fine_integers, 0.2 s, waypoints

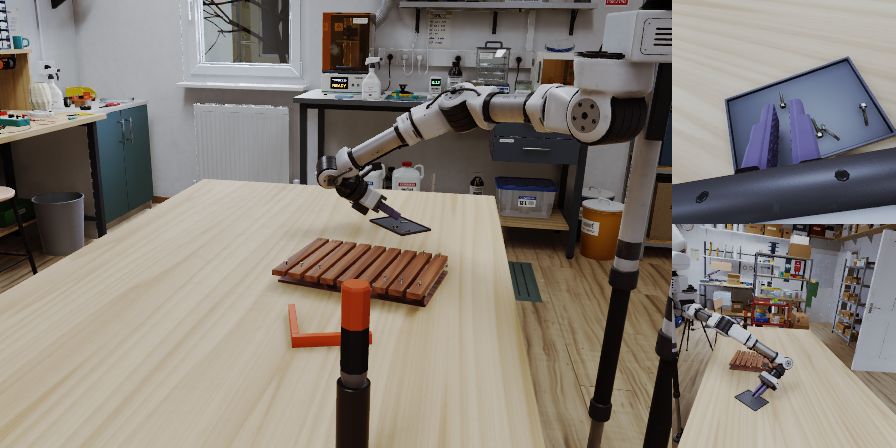R 636 -415 32, -71 -43 -56, -52 86 0, 12. Base. Camera 547 1205 494, 14 -95 -29, -99 -15 1
63615,-41503,3220,5907,-21035,3062,1208,0,0,0

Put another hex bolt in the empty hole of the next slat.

63260,-41713,2920,5905,-21036,3062,1208,-1,8,0
